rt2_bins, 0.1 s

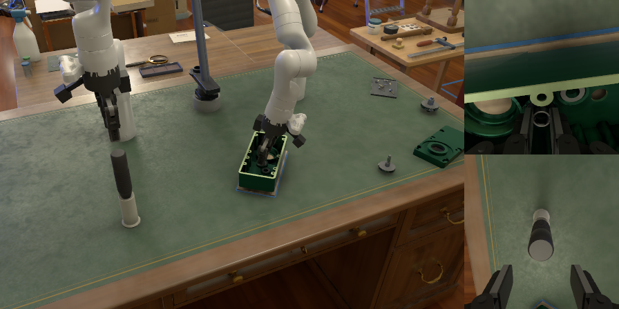R 475 -400 302, 0 0 -100, -100 0 0, 54. L 421 17 54, -13 -18 -97, 69 -72 4, 16. Camera 1319 -482 829, -73 32 -60, 40 91 0

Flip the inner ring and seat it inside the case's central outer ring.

0 128 128 128 128 128 128 93 129 128 127 128 128 128 254
